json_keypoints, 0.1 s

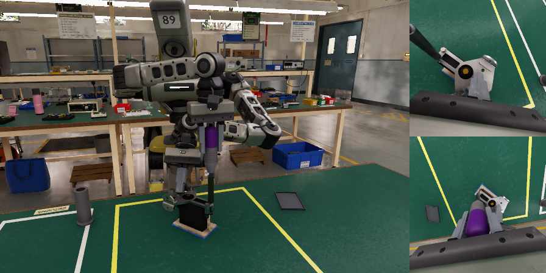R 513 71 1011, 1 1 -100, 18 -98 -1, 36. L 453 -13 865, 57 -17 -80, -28 -96 0, 0. Base. Camera 1174 -16 1234, -95 10 -28, 11 99 -1
{"right": {"points": [512.6, 70.2, 1131.3, 508.4, 98.6, 1011.5, 518.2, 43.8, 1011.1]}, "left": {"points": [385.0, 7.1, 961.8, 450.7, -22.6, 865.3, 456.2, -3.4, 865.2]}, "base": [0.0, 0.0, 0.000]}

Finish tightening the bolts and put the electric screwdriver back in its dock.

{"right": {"points": [514.1, 70.2, 1127.8, 510.5, 93.3, 1007.9, 518.6, 48.1, 1007.7]}, "left": {"points": [386.9, 7.9, 954.3, 450.9, -20.5, 856.4, 456.4, -1.3, 856.4]}}
